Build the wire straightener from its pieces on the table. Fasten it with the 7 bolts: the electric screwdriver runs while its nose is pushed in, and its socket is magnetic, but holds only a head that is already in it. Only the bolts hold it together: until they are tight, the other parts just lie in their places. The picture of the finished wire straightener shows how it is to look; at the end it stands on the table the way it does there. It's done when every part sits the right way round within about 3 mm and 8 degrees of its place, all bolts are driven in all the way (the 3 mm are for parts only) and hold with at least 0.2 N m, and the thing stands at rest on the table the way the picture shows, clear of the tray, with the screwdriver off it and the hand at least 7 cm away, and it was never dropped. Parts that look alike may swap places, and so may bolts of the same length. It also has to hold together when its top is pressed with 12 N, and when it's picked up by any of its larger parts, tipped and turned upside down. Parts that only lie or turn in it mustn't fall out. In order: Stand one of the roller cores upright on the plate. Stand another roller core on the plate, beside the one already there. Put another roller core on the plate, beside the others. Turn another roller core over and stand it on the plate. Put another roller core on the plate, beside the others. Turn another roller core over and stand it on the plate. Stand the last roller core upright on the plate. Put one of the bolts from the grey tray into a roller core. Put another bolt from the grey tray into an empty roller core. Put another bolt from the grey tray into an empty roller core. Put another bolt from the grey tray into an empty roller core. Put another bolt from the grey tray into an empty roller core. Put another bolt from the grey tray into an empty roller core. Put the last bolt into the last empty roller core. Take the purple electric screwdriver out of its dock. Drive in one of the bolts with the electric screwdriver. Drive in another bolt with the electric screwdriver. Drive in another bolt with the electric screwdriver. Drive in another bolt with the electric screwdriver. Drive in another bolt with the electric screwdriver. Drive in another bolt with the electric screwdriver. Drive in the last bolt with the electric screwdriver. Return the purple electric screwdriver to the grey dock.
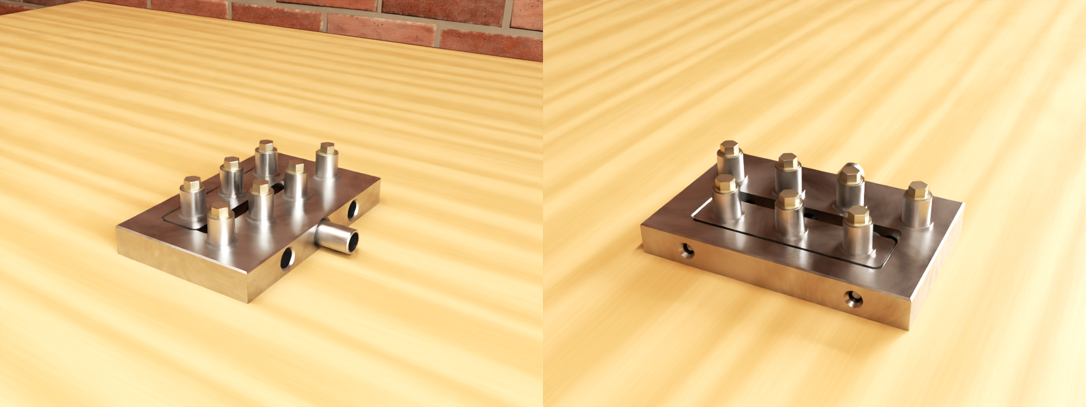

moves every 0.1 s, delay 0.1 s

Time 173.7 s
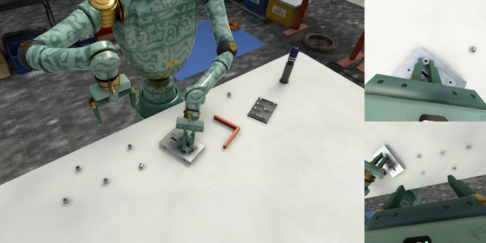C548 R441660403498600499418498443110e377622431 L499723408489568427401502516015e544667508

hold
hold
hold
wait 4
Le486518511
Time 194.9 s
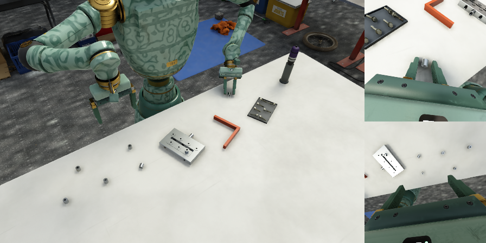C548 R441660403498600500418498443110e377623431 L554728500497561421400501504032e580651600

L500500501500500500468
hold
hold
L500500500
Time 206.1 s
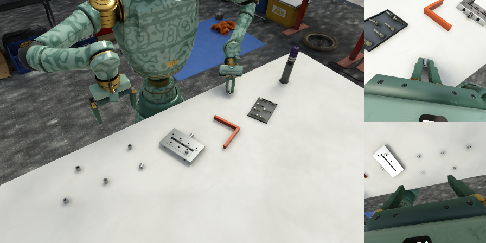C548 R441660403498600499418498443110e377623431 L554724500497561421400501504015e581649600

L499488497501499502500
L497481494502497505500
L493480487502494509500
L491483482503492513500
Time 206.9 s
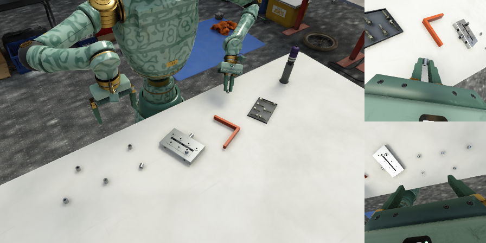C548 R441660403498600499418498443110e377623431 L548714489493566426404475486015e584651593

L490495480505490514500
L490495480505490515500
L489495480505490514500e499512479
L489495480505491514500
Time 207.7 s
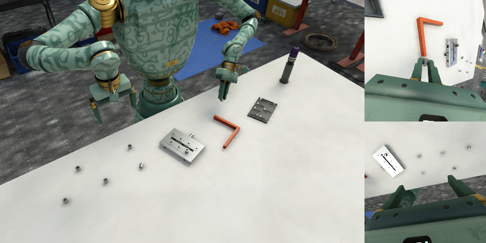C548 R441660403498600499418498443110e377623431 L538710471484573433432443454015e581663575

L490497480506489513500
L490497480506489513500
L489498480506490513500
L489499480506490512500
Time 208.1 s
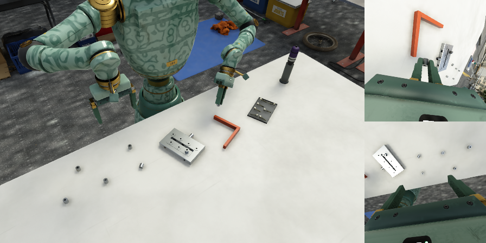C548 R441660403498600499418498443110e377622431 L533709462480576438453437439015e578669564

L490499480507489512500
L490499480507489512500
L490499480507490512500
L490500480507490512500
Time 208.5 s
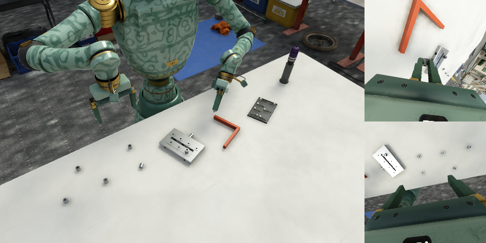C548 R441660403498600499418498443110e377622431 L529709453475578443476437426015e573673554

L490500480507489512500
L489499481507489512500
L489499481507489512500
L490500480508489511500
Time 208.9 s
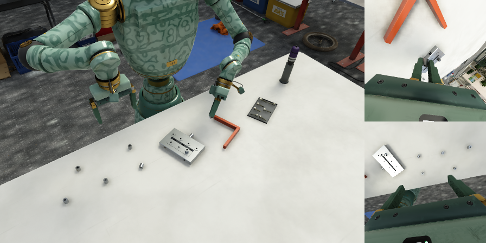C548 R441660403498600499418498443110e377622431 L524710444469579447500444417015e568675544

L490501479508489511500
L490501479508489511500
L489502480509489511500
L490502481508489511500
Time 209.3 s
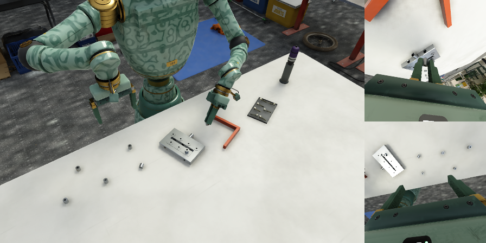C548 R441660403498600499418498443110e377622431 L519710435464580452523458412015e562675534

L490502481508489511500
L490503481509489510500
L490503480509489510500
L489504479509489510500
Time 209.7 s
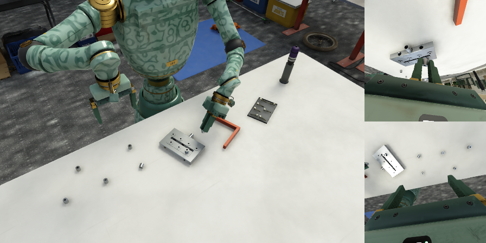C548 R441660403498600499418498443110e377622431 L514712426458580457544476413015e556674524

L490505480509489510500
L491508481509489509500
L491512482508490508500
L492514486507492506500
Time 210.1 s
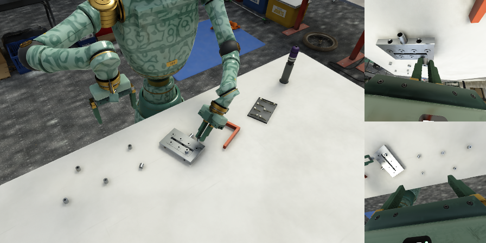C548 R441660403498600499418498443110e377622431 L510715417453579461560497420015e548670514

L496513493503496503500
L500511499
L501507501
L501504501
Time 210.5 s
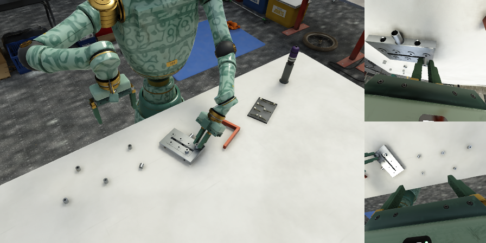C548 R441660403498600499418498443110e377623431 L508721414451579462564503423015e543669510

L500502500
L500501500
hold
hold
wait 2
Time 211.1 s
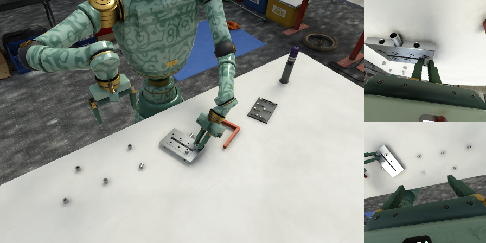C548 R441660403498600500418498443110e377623431 L508722414451579462564502423015e542669509

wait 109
L499501501
L499502501
L499502500
L500501500
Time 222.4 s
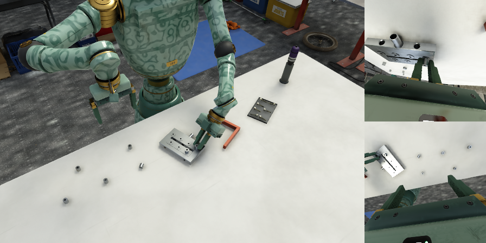C548 R441660403498600500418498443110e377623431 L508723414451579462564502423015e542669510

hold
L500500501500499500514
L500500501500499500509
hold
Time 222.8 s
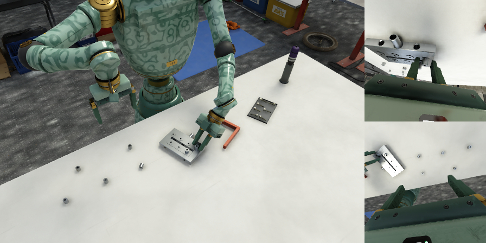C548 R441660403498600500418498443110e377622431 L508723414452579462564503424027e542669510

hold
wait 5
Le492503500
hold
hold
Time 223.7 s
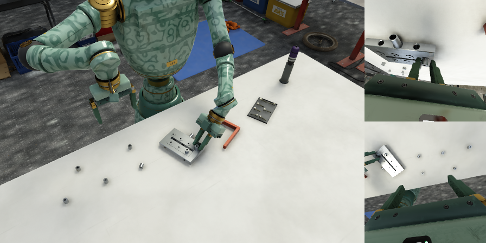C548 R441660403498600499418498443110e377622431 L508723414452579462564503424024e541670510

hold
hold
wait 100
R499501500500499500460 L500497500
R496508496500497500460 L500489500
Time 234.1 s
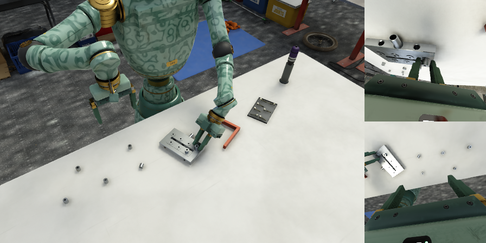C548 R441660403498600500418498443108e377622431 L508723414452579462564503424024e540670510

R492516492500495500460 L501480501500501500500
R487525487500491500462 L508470501500502498500
R484533482500488500500 L518463502500504496500
R482538479499486500500 L529464506499508493500
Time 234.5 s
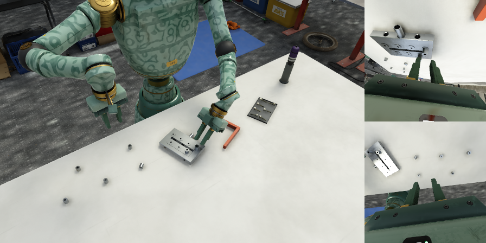C548 R437669398498600500425499434032e375625432 L511713414453580463563501422024e543669510

R481541477499485500500 L538468510499511491500
R482542478499485500500 L542472516499512489500
R483544479499486500500 L542475521499513488500
R485545482499488500500 L540477526499514489500
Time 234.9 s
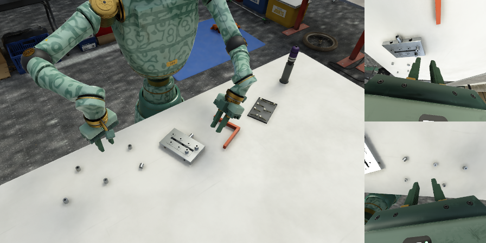C548 R429688388498600500441499419032e374631435 L527699420460586468549491414024e554664511

R486546483499489500500 L539478530499514489500
R489547486499491500500 L536481534500514489500
R492548490499493500500 L534482537501515489500
R495546493499495500500 L532484541501516489500
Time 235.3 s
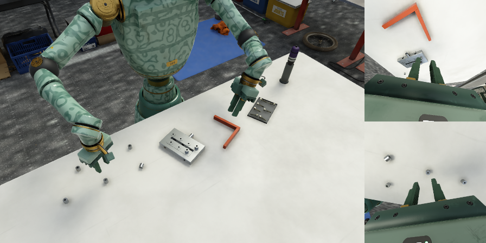C548 R423708381498600499454499411032e377639435 L544690433469591474528482406024e568660519

R497540496 L530485543501516490500
R499529499 L528485545502515491500
R500518500 L527485545502515491500e524487529
R500509500 L526486546503515491500
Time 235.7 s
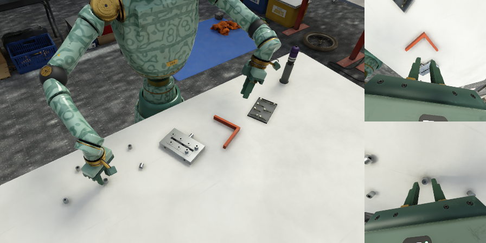C548 R422724380498600499457499410032e382647436 L557684452478596480503480402024e580654531

L525487546503515491500
L525486547503515492500e519484534
L524487547504515493500
L523488546504515493500
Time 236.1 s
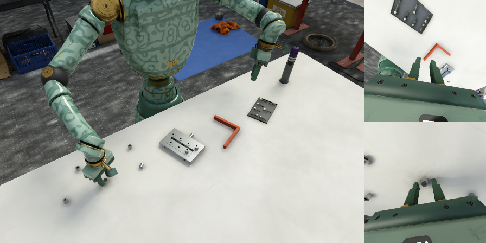C548 R422725380498600499457498410032e382649436 L569678472488598487479484403024e590648545

L523488546504515493500
L525488547504516493500e508482537
L527488546505516493500
L527488543505515493500
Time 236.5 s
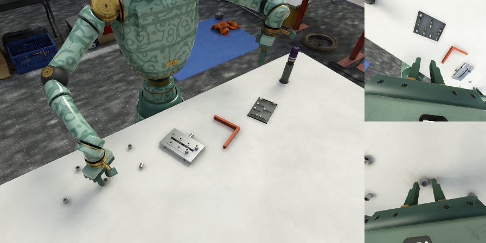C548 R422725380499600499457498410032e382648436 L580672492497600493456492411024e595640562

L527488539505514494500e502483532
L522490531505512496500
L516493522504509497500
L509496512
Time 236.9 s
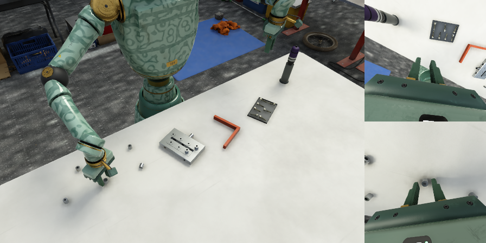C548 R422725380498600499457498410032e382649436 L590668507504600499439502421024e596633576

L503499504
hold
hold
hold
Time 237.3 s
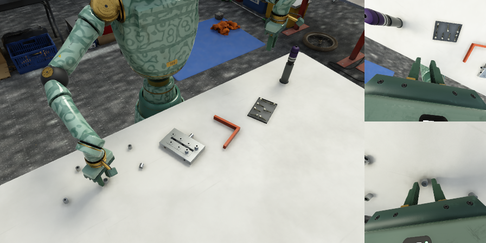C548 R422725379498600499457498410032e382649436 L592667509505600500438503422024e596632578

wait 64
R500500501
R500504501500499499500
R500507501
R500507501
